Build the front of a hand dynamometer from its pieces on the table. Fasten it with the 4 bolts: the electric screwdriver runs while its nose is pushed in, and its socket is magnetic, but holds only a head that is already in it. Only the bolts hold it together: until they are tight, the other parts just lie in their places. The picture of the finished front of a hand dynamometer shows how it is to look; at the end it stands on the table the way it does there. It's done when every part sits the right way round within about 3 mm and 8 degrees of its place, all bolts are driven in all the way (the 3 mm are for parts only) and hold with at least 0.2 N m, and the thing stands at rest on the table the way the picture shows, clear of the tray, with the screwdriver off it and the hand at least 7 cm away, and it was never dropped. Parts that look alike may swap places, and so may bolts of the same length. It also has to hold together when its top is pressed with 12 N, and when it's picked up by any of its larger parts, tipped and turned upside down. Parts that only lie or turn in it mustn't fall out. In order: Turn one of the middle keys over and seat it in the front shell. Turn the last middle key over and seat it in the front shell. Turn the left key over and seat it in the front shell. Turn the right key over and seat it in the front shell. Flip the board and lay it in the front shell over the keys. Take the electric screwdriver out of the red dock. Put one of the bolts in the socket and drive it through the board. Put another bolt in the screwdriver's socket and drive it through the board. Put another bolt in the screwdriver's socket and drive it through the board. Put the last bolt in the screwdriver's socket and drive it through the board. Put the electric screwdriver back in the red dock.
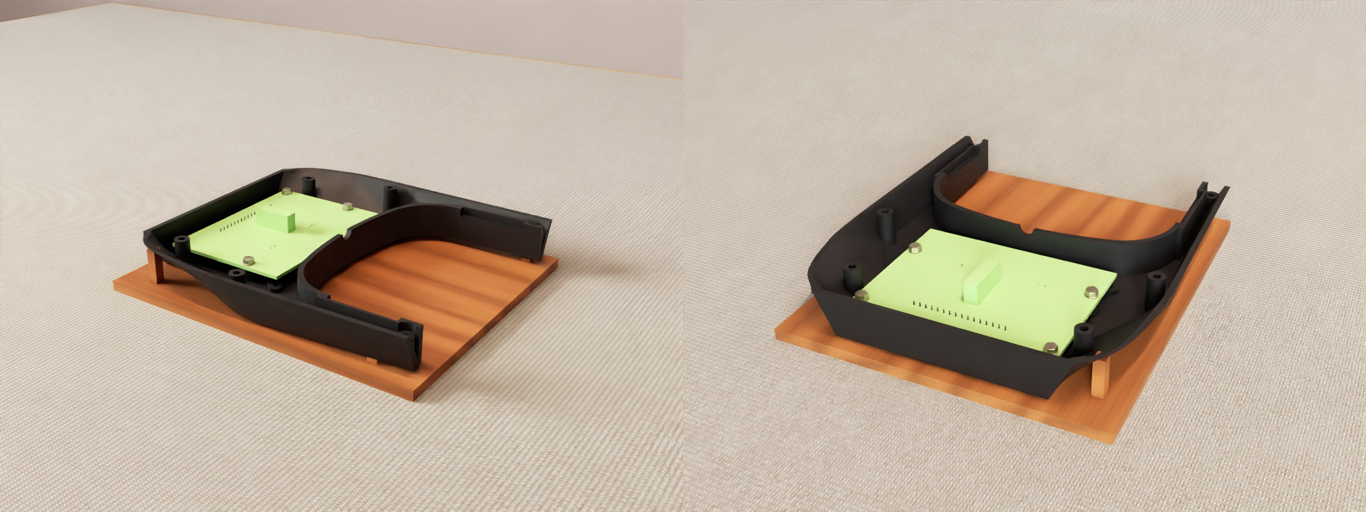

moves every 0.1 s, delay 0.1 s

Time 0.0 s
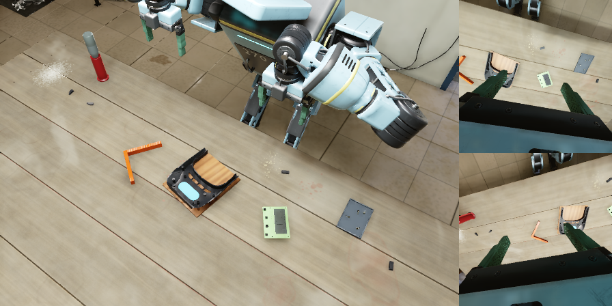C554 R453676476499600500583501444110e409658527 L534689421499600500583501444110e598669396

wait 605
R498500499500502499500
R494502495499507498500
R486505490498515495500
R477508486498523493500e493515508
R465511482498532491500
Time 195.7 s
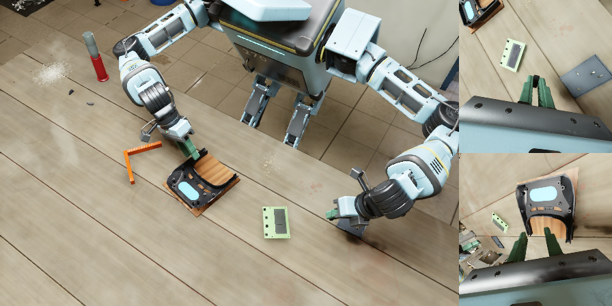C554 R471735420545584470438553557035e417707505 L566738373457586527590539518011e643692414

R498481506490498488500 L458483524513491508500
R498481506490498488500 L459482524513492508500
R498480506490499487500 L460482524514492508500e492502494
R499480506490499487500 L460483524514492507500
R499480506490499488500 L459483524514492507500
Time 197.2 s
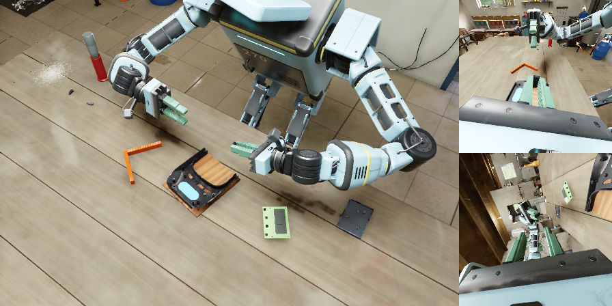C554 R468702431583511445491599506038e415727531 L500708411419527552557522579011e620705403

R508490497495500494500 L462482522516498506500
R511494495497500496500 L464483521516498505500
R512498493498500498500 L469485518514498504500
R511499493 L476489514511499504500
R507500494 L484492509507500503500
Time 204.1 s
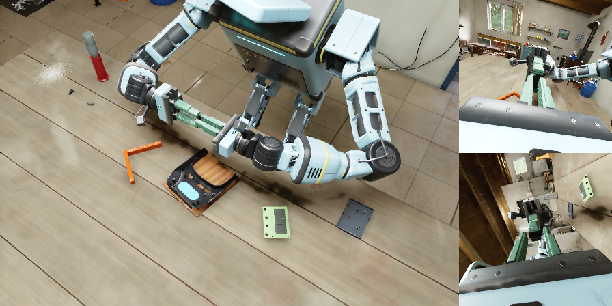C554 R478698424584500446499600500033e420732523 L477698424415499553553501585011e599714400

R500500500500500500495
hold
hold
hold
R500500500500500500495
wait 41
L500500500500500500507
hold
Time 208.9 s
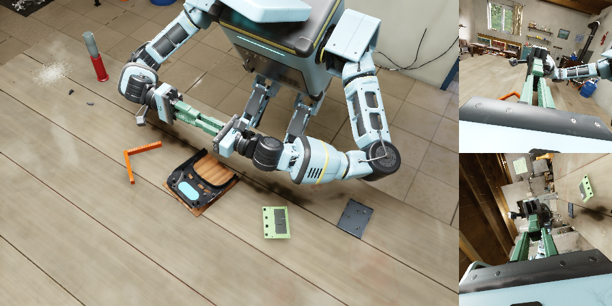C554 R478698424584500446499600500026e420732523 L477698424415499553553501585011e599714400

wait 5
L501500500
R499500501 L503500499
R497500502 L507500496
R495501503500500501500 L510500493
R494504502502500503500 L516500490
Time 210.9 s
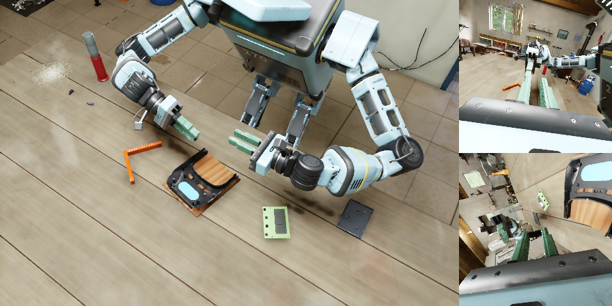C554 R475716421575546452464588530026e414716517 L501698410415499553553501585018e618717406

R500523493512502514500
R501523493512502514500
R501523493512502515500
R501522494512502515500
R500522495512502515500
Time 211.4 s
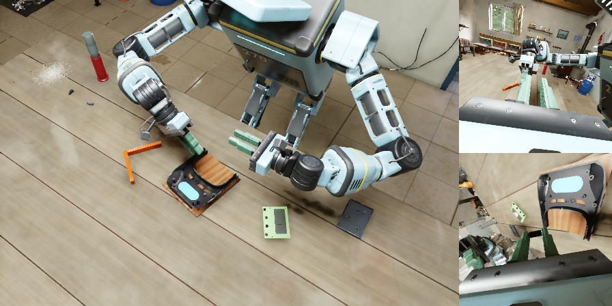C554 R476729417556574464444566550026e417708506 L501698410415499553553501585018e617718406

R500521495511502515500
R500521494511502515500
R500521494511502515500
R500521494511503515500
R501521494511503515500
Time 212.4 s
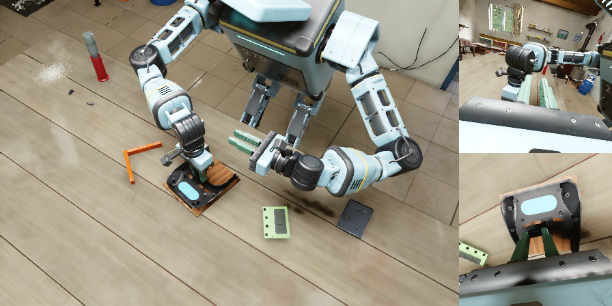C554 R476751411507600497430507571026e437699481 L501698410415499553553501585018e617718406

R500511499
R500508500
R499504501500500500500
hold
R500500500
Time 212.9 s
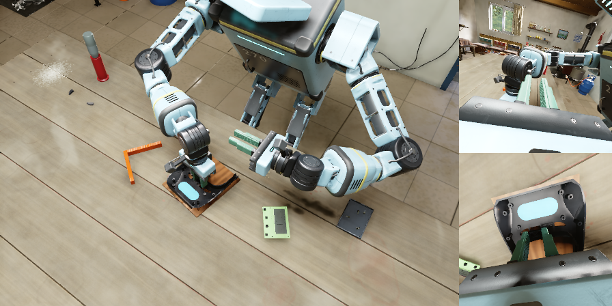C554 R475757411502600500430502571026e440700480 L501698410415499553553501585018e617718406

hold
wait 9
R500502500501500501500
R500504499
R500506499502500502500
R500508499503500503500
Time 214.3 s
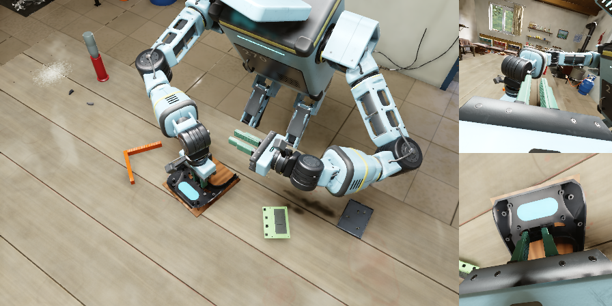C554 R475758411501600501430500571026e440700479 L501698410415499553553501585018e617718407

R500508499503499503500
R499507499502500503500
hold
R500502500500500500500
hold
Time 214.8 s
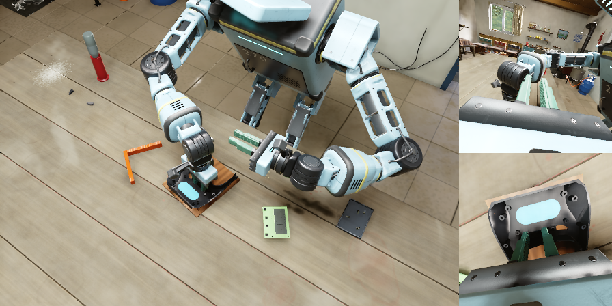C554 R475761410497600505430494571026e444701477 L501698410415499553553501585018e617718406

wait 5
R500501500
hold
R500501501
hold
hold
R500501501
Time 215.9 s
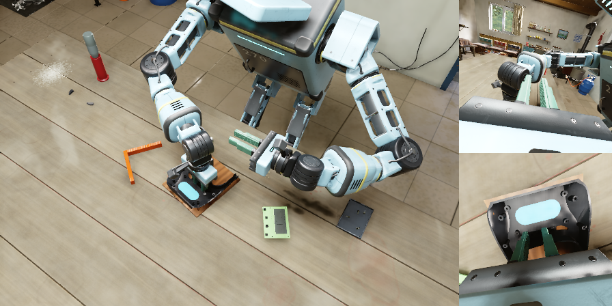C554 R475762410497600504430495571026e444701477 L501698410415499553553501585018e617718407

R501501501
hold
hold
R501501501
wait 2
R501501500
R501501499
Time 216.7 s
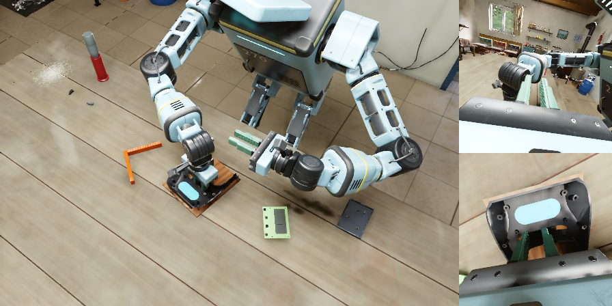C554 R475762411497600505430495571026e444702478 L501698410415499553553501585018e617718406

hold
R501501498
hold
R501500499
R501501499
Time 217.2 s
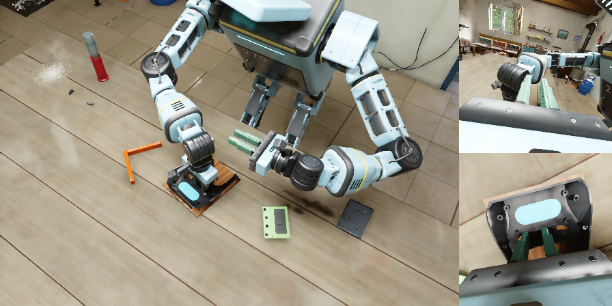C554 R476762410497600505430494571026e445702477 L501698410415499553553501585018e617718406

hold
hold
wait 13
R500500499
R500500499500500500514
R500500499500500500505
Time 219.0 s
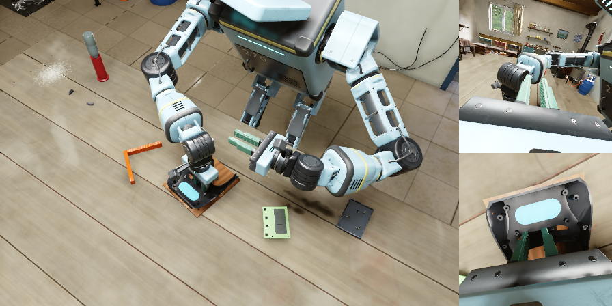C554 R476762410497600505430494571026e445702477 L501698410415499553553501585018e617718407

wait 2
R500500500
hold
R500499501
hold
R500498500
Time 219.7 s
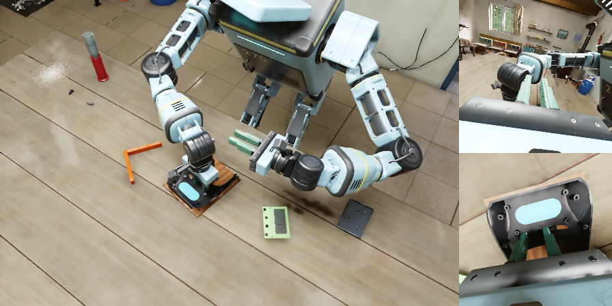C554 R476762410497600505430494571031e445702477 L501698410415499553553501585018e617718407

R500497500
hold
R499499500
hold
hold
hold
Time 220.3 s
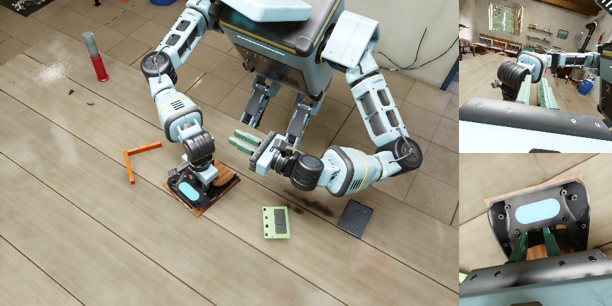C554 R476761410497600505430494571031e444701477 L501698410415499553553501585018e617718406

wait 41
R500497500
R500493500
R500488499
R499485501
R497480505500498500500
R493475509500497500500
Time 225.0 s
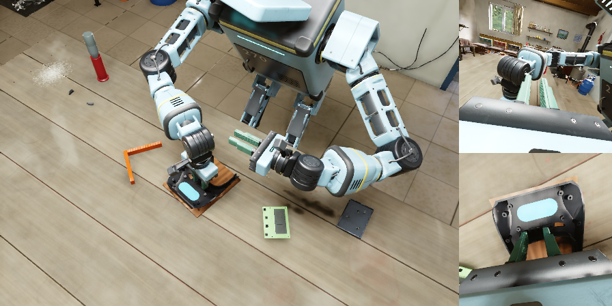C554 R476756410497600505430494571031e444699477 L501698410415499553553501585018e617718407

R489473515499496499500
R486472520499495499503
R484471524500494499500
R482470527500493499494
R481471529500493499500
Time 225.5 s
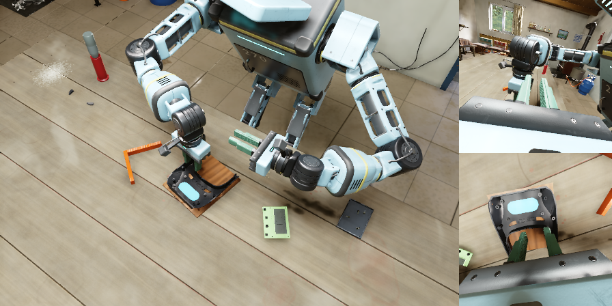C554 R469742419497600503424496565034e432692484 L501698410415499553553501585018e617718407

R480472529500493499497
R479471529500493499500e476481526
R479472528500493498500e477477528
R480471529500493498500
R482472528500493499500e483479528
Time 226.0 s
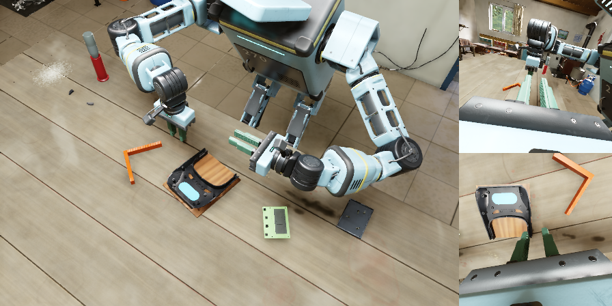C554 R458726435499600501416499554027e418683498 L501698410415499553553501585018e617718407

R485476524500494500500e487478525
R487481518500495499500 Le500501500
R491488513501497499500
R495491507501498500500e497494507
R498494503
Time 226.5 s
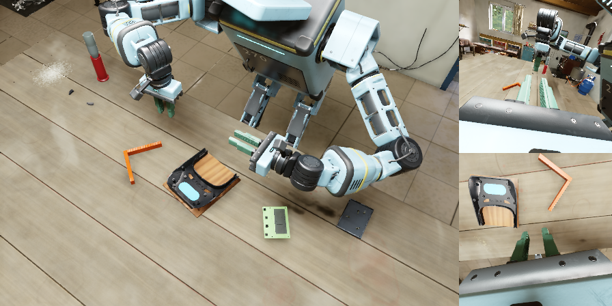C554 R451714447501600501411500546027e411676510 L501698410415499553553501585018e617718407

hold
hold
hold
hold
B500499500
B500497500
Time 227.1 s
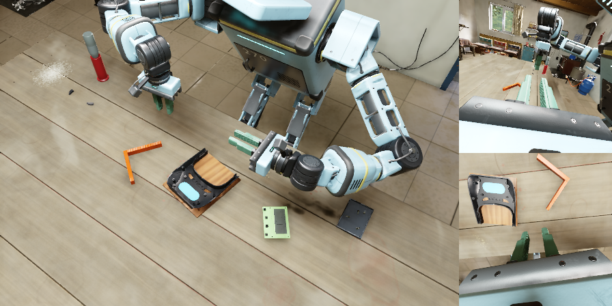C554 R450713447500600501411500545027e411674511 L501698410415499553553501585018e617718407

B500494500
B500492500
B500489500
B500486500
B500484500
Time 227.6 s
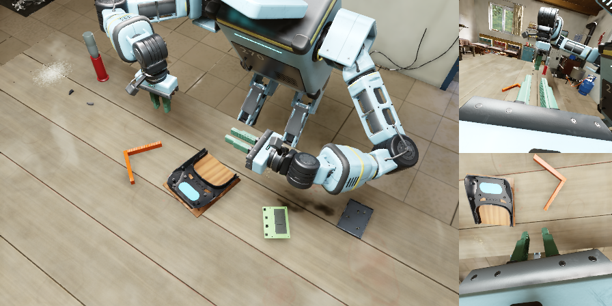C554 R447713449500600501411500545027e408674513 L498698412415499553553501585018e614718409

R499500500 B500482500
B500479500
B500477501
B500475501
B500473500
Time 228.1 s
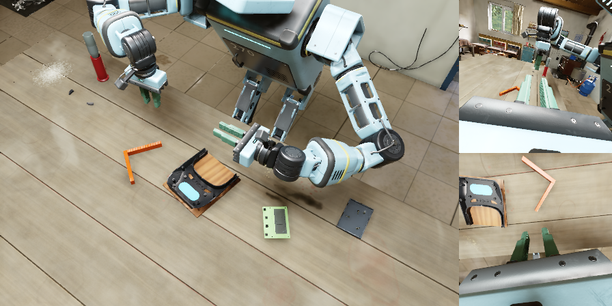C554 R439713455500600501411500545027e399674519 L489698417415499553553501585018e606718415

B500471500
B500469500
B500468500
B500466500
B500465500
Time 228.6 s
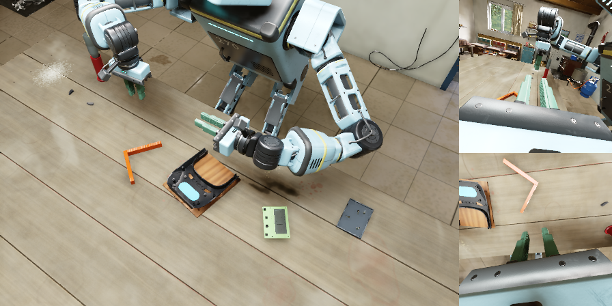C554 R425713464500600501410500545027e386674528 L476698427415499553553501585018e593718424

B500464500
B500463500
B500462501
B500461501
B500460500
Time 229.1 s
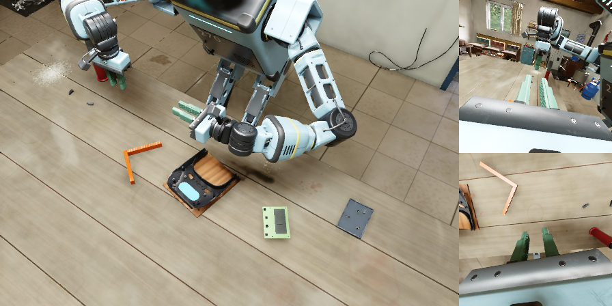C554 R409713475500600501410500544027e369674539 L459698438415499553553501585018e576718435

B500460500
B500460500
B500460500
B499460500
B499461500
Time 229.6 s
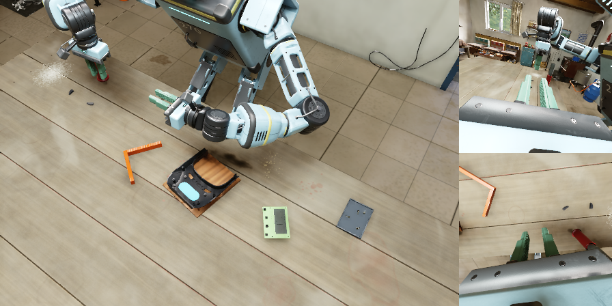C554 R391713487500600501410500544027e351674551 L441698450415499553553501585018e558718447

B500462501
B500462501
B500463500
B500464500
B500466500
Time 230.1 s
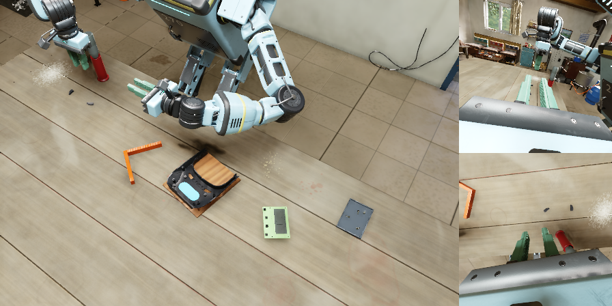C554 R373713499500600501410500544027e334674563 L424698462415499553553501585018e541718459

B500467500
B500469500
B500470500
B500472500
B500474500
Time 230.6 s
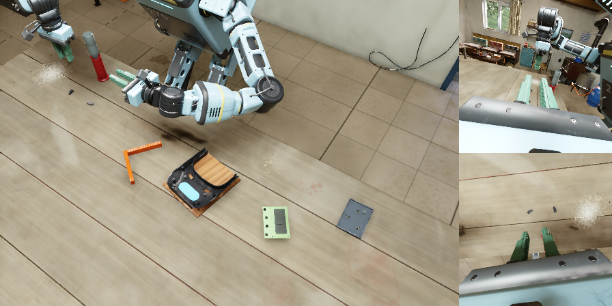C554 R359713509500600501410500544027e319674572 L409698471415499553553501585018e526718469

B500476501
B500478501
B500481500
B500483500
B500485500
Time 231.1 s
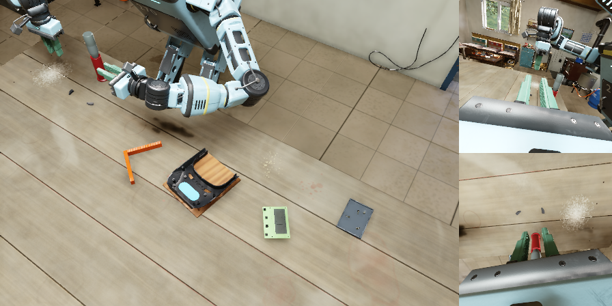C554 R348713516500600501410500544027e309674579 L399698479415499553553501585018e516718476

B500488500
B500491500
B500493500
B500495500
hold
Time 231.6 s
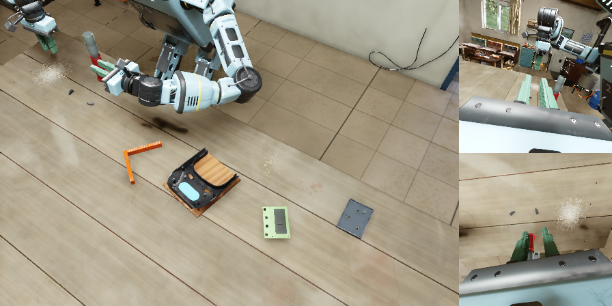C554 R343713519500600501410500544027e303674583 L394698482415499553553501585018e511718480

hold
hold
hold
hold
hold
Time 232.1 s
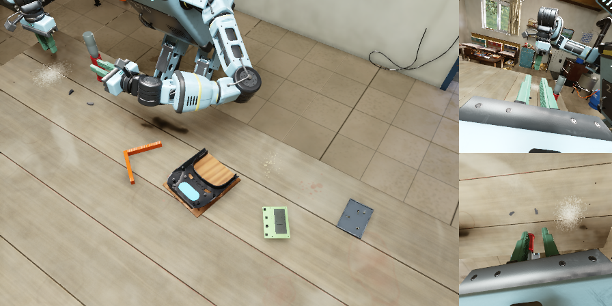C554 R343713519500600501410500544027e303674583 L394698482415499553553501585018e510718480

hold
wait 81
R500498500
R500495500
hold
R500501500
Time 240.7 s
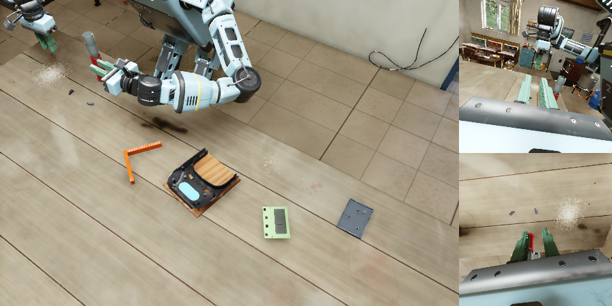C554 R343712519500600501410500544027e303674583 L393698482415499553553501585018e510718480

R500509500
R501517501
R502528501
R502538501
R501544501
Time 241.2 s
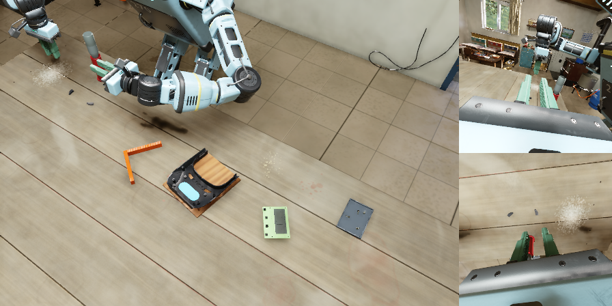C554 R343721520500600502410500544027e303677583 L393698482415499553553501585018e510718480

R501545501
R501544502
R500543502
R499541501e500517503
R499538501
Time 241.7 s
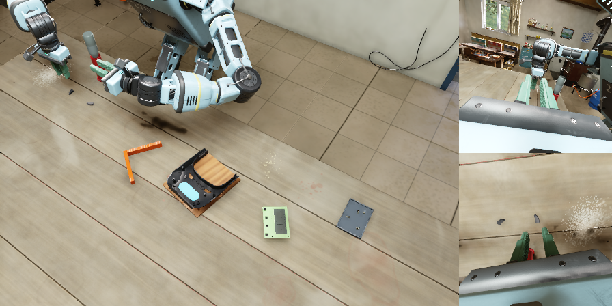C554 R343745520500600502410500544027e302690584 L393698482415499553553501585018e510718480

R499531501
R499524501
R499515500
R500509500
R500504500
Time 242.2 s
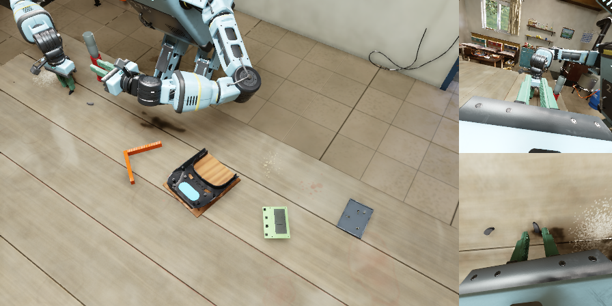C554 R343759521500600501410500544027e302697585 L393698482415499553553501585018e510718480

hold
hold
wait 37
R500501500500500500503
R500503500500501500500
R499506500500501500495
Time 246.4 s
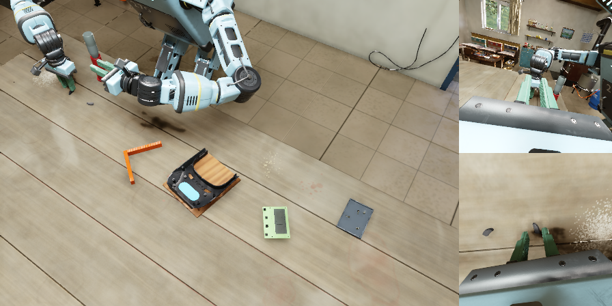C554 R343759521500600501410500544030e302697585 L393698482415499553553501585018e510718480

R499509500500501500500
R499510500500502500500
R499509500
R499508500
R499506500
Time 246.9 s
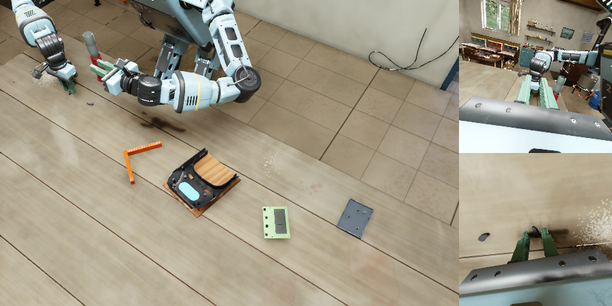C554 R342764521500600501411500547025e303700586 L393698482415499553553501585018e510718480

R500503500500500500503
hold
R500500501500500500495
hold
R500500500
